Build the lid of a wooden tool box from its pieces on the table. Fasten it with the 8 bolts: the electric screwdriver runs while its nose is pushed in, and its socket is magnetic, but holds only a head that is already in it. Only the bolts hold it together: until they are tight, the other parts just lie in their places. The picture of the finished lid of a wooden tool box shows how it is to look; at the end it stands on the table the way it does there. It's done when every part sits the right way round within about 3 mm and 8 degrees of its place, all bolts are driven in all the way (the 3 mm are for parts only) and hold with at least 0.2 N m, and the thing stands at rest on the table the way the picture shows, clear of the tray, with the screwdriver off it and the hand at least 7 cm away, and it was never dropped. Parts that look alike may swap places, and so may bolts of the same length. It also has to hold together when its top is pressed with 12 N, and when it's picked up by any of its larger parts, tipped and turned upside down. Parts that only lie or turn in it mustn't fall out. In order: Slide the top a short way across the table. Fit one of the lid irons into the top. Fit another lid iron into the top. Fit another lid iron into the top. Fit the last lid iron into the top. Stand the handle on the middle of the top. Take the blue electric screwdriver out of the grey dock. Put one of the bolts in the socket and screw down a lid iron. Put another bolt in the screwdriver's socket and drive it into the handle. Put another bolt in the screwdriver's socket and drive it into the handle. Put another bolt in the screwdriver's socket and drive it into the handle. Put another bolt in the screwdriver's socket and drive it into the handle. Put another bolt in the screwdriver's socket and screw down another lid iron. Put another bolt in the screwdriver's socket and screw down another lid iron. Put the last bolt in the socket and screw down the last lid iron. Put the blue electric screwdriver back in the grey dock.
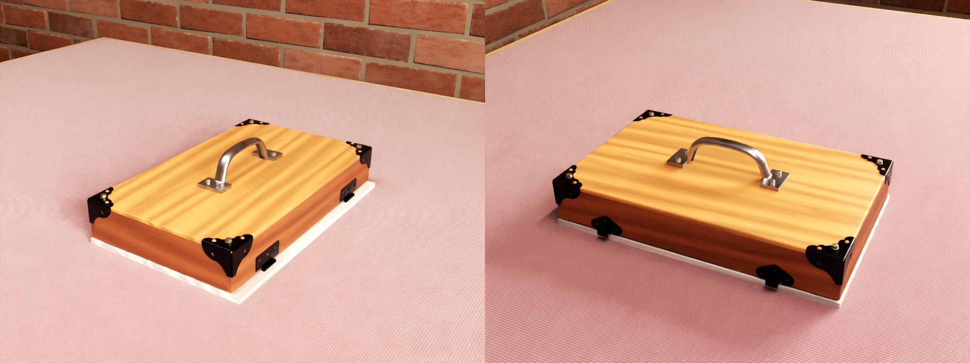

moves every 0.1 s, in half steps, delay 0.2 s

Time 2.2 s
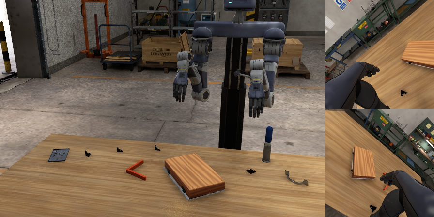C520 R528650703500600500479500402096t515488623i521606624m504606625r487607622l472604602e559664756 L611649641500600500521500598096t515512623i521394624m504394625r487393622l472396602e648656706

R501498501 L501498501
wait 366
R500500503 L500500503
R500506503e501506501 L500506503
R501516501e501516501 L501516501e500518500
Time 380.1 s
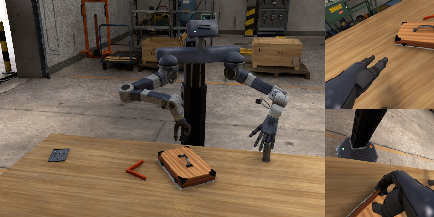C520 R521707681480594471569534563028t515525624i524568626m506568625r490540566l479540559e446646708 L629694650472591529536482592047t569412587i534357597m505343598r477355597l451376582e673659733

L527492503506488532500
L526492504503488532500
L526494504503488532500
L526494504503488532500
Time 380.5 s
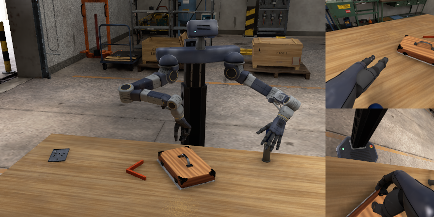C520 R521707681480594471569535563028t515525624i524568626m506568625r490540566l479540559e446645708 L634692650447580529531487594047t569412587i534357597m505343598r477355597l451376582e672664737

L524494503502488534500
L524494503500486533500
L526494504499486531500
L524494506499488531500e494516510
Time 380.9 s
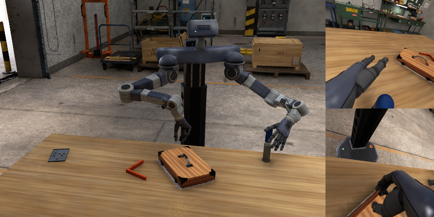C520 R521707681480594471569534563028t515525624i524568626m506568625r490540566l479540559e446645708 L639690651427564524524492597047t569412587i534357597m505343598r477355597l451376582e670669739

L523494504499488534500
L523496504498488533500
L523494504498488533500
L523494504496488534500
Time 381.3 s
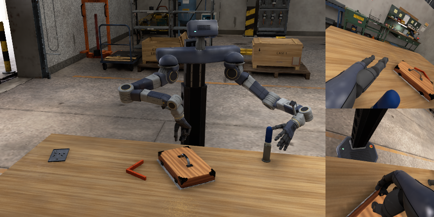C520 R521707681480594471569534563028t515525624i524568626m506568625r490540566l479540559e446646708 L643688651411543515516498599047t569412587i534357597m505343598r477355597l451376582e668673742

L520494505495486533500
L519496506495488530500
L520496505494488527500
L517494502493490526500
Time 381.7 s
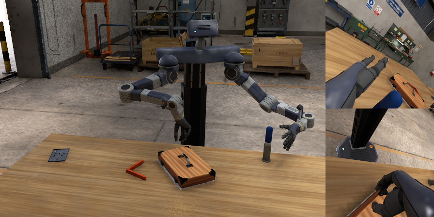C520 R521707681480594471569534563028t515525624i524568626m506568625r490540566l479540559e446646708 L648686651402521505506505600047t569412587i534357597m505343598r477355597l451376582e664678743

L514496502494492524500
L511496502495492520500
L510498504497494516500
L507496504496496513500
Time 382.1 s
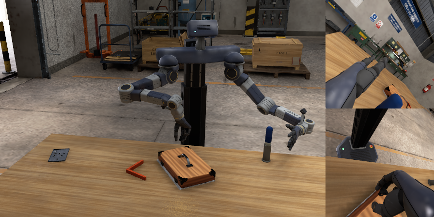C520 R521707681480594471569535563028t515525624i524568626m506568625r490540566l479540559e446646707 L652685651400502497497509600047t569412587i534357597m505343598r477355597l451376582e661682743

L504496504498496511500e499502501
hold
hold
hold
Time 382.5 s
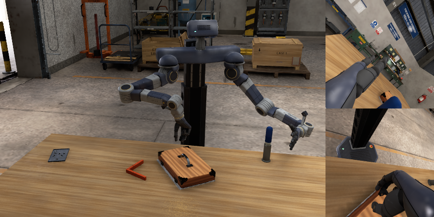C520 R521707681480594471569535563028t515525624i524568626m506568625r490540566l479540559e446646707 L654684651401492494493511599047t569412587i534357597m505343598r477355597l451376582e660682744

hold
hold
L500498503
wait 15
L486498506499500501500
L473498516
L464500522
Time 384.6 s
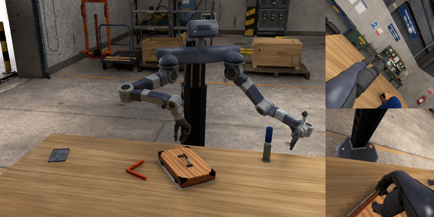C520 R521707681480594471569535563028t515525624i524568626m506568625r490540566l479540559e446646707 L654684651401492493493511599047t569412587i534357597m505343598r477355597l451376582e659683744

L459498525
L455498527
L453498525
L457498524
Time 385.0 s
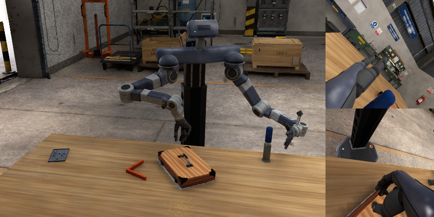C520 R521707681480594471569534563028t515525624i524568626m506568625r490540566l479540559e446646707 L645684656401492493493511599047t569412587i534357597m505343598r477355597l451376582e654690752

L462498522
L464498519e479514524
L468498517
L474498514
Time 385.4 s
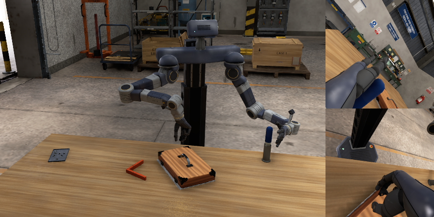C520 R521707681480594471569534563028t515525624i524568626m506568625r490540566l479540559e446646707 L636684660401492493492511599047t569412587i534357597m505343598r477355597l451376582e647694758

L477498511
L481498510
L485500508
L493500505
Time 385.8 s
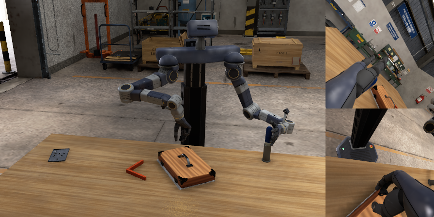C520 R521707681480594471569534563028t515525624i524568626m506568625r490540566l479540559e446646707 L630684663401492493493511599047t569412587i534357597m505343598r477355597l451376582e643697761

hold
Ll499500499
hold
hold
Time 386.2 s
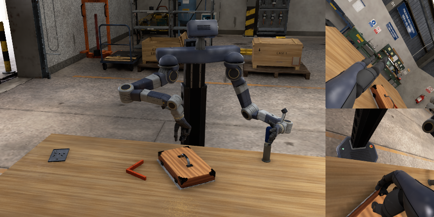C520 R521707681480594471569534563028t515525624i524568626m506568625r490540566l479540559e446646707 L630684663401492493493511599047t569412587i534357597m505343598r477355597l451376582e642697761

Li500498497l499497496
Lt499499499i498509508m500503504r500498498
Lt498496497i493533516m500526519r502511509l502503504
Lt496494496i491553510m500554520r506538518l508522516
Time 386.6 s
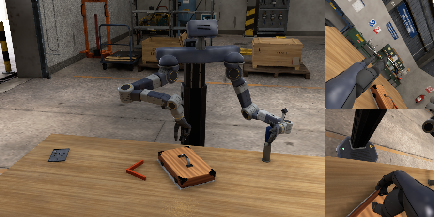C520 R521707681480594471569534563028t515525624i524568626m506568625r490540566l479540559e446646707 L630684663401492494493511599047t569412587i534357597m505343598r477355597l450377583e643697761

Lt495494496i492551497m499560509r508558511l514541516
Lt496496497m499545494r507550500l514547503
Lt498498498m500521493l510533492
Li500503498m500508496l504517491
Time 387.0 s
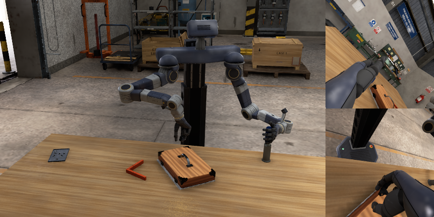C520 R521707681480594471569534563028t515525624i524568626m506568625r490540566l479540559e446646707 L630684663401492494493511599000t565406582i524414608m505402617r484403614l462408599e643697761

Lr500505497l502509494
Lt501500499r500503497
Li499513493m500515492r501516490l500500501
Ll500497503
